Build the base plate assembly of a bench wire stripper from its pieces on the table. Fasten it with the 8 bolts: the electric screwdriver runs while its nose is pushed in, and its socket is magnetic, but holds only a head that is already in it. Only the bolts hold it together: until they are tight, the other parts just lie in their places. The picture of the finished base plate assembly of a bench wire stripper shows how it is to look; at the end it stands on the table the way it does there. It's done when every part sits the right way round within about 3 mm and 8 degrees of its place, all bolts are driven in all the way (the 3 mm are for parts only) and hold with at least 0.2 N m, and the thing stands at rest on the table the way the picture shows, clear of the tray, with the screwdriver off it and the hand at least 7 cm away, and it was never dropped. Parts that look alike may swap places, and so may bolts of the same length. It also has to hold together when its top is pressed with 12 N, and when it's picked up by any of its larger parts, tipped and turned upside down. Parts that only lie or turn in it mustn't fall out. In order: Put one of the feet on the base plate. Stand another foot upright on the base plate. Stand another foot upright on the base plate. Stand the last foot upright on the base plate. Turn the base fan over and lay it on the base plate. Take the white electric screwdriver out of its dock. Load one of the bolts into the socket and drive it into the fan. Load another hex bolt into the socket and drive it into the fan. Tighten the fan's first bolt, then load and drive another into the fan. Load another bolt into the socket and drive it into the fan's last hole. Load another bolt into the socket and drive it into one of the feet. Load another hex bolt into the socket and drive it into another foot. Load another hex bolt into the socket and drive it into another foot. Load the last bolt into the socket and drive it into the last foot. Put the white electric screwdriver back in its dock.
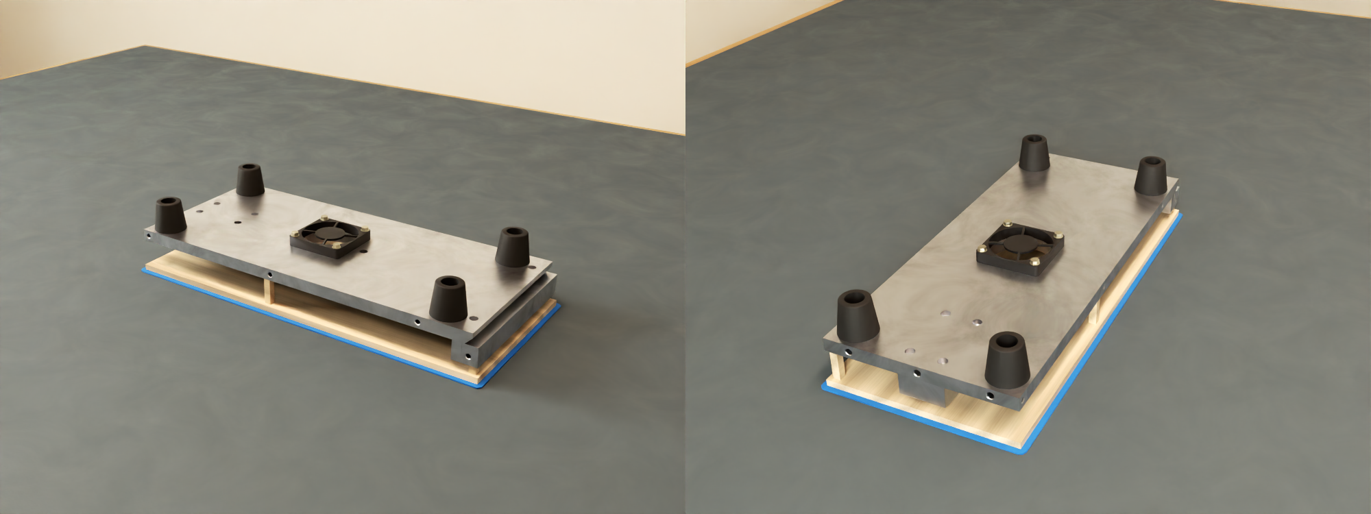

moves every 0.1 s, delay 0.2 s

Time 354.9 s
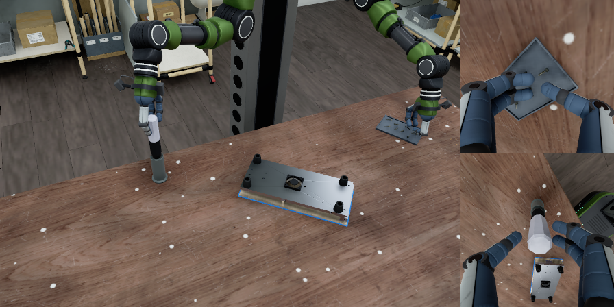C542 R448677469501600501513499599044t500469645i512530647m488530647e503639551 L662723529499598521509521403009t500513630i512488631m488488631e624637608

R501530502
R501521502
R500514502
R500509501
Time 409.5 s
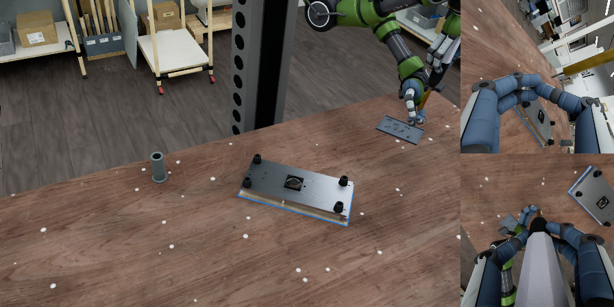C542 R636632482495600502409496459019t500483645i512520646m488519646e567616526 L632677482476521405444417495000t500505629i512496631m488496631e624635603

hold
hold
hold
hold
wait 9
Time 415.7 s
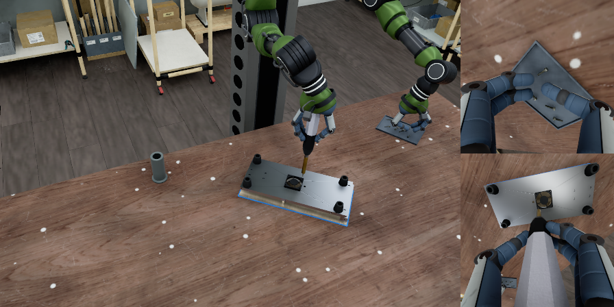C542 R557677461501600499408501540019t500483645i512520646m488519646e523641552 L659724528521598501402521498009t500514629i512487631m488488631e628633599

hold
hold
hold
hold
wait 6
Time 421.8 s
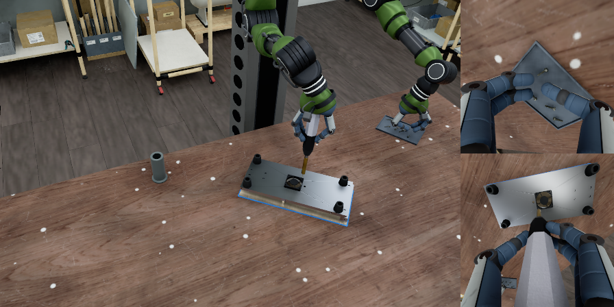C542 R557677461501600499408501540019t500483645i512520646m488519646e523641552 L659724528521598501402521498009t500514629i512487631m488488631e628633599

hold
hold
hold
hold
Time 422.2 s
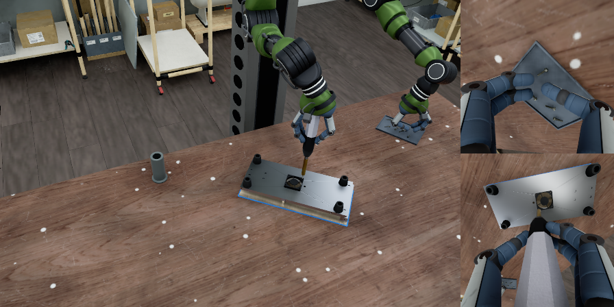C542 R557678461501600499408501540019t500483645i512520646m488519646e523641552 L659724528521598501402521498009t500514629i512487631m488488631e628633599

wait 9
R500498501
R501499501
R501500501
R500501501
R500501501
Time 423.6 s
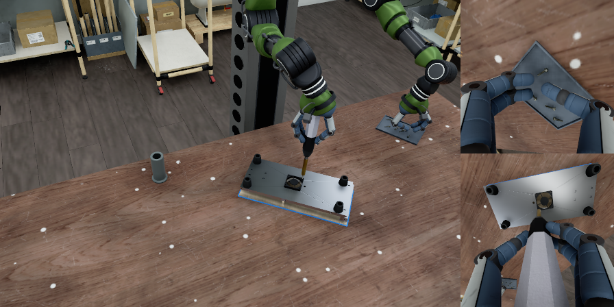C542 R557678461501600499408501540019t500483645i512520646m488519646e524641552 L659724528521598501402521498009t500514629i512487631m488488631e628633599

R499501501
R500501501
R499502501
R500503501
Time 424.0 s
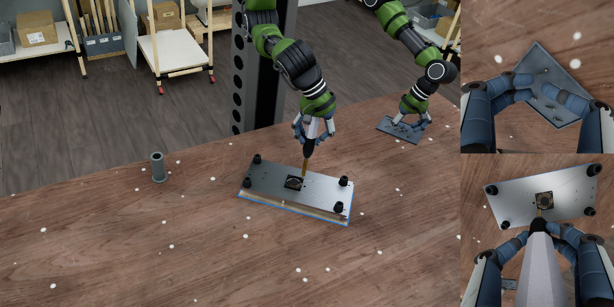C542 R557679461501600499408501540019t500483645i512520646m488519646e523641552 L659724528521598501402521498009t500514629i512487631m488488631e628633599

R500504502
hold
hold
hold
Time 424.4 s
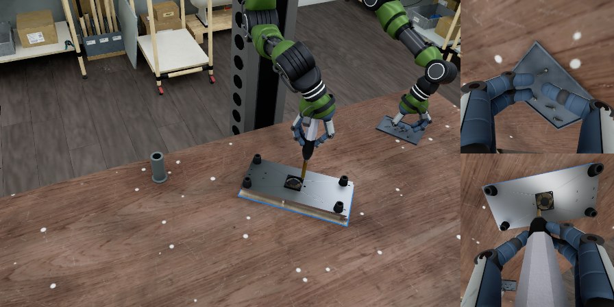C542 R557681461501600499408502540019t500483645i512520646m488519646e523641552 L659724528521598501402521498009t500514629i512487631m488488631e628633599

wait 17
R500500501
R500501501
R500502501
R500503501
R500504501
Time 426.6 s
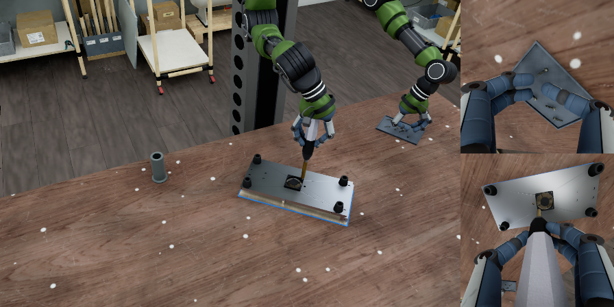C542 R557681461501600499408502540019t500484645i512520646m488519646e523641552 L659724528521598501402521498009t500514629i512487631m488488631e628633599

Rt500527486
hold
hold
hold
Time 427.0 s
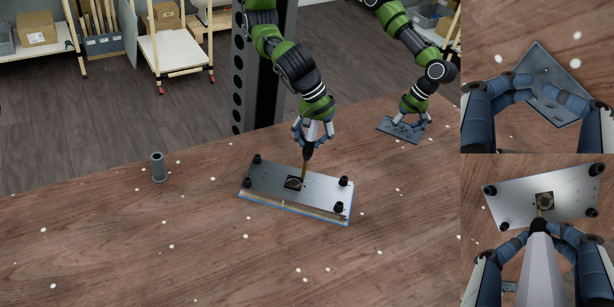C542 R557681461501600499408502540019t500484645i512520646m488518646e523641552 L659724528521598501402521498009t500514629i512487631m488488631e628632599

R500503501
hold
hold
R500503502
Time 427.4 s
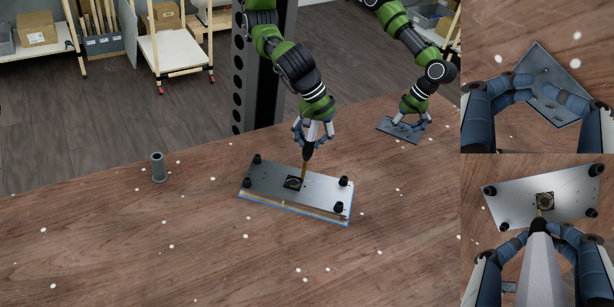C542 R557682461501600499408501540019t500484645i512520646m488519646e523641552 L659724528521598501402521498009t500514629i512487631m488488631e628632599

hold
hold
hold
hold
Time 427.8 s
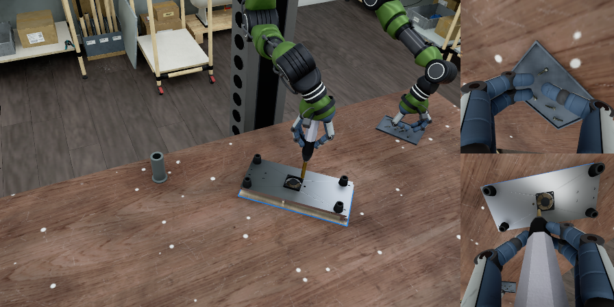C542 R557682461501600499408501540019t500484645i512520646m488519646e523641552 L659724528521598501402521498009t500514629i512487631m488488631e628632599

hold
hold
hold
hold
